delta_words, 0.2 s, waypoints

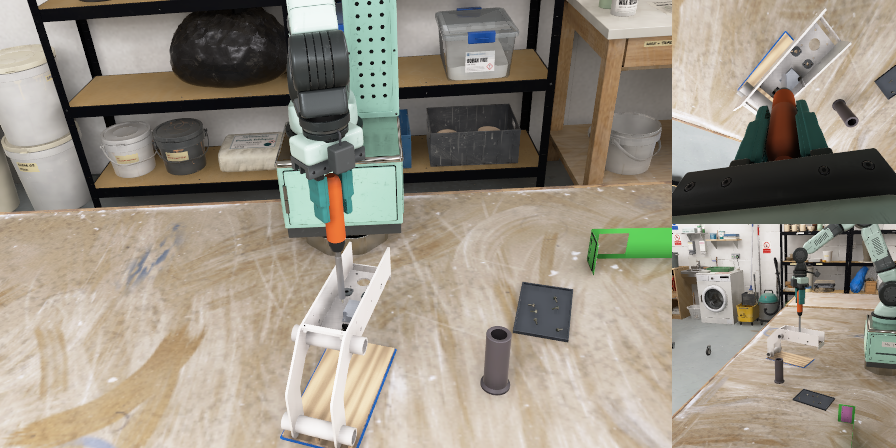R -42 491 818, 0 100 0, 83 0 56, 29. Camera 1579, -4 54 84, 100 8 0

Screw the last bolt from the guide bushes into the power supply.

R left 1 down 7 near 18 tipaway 0 close 29
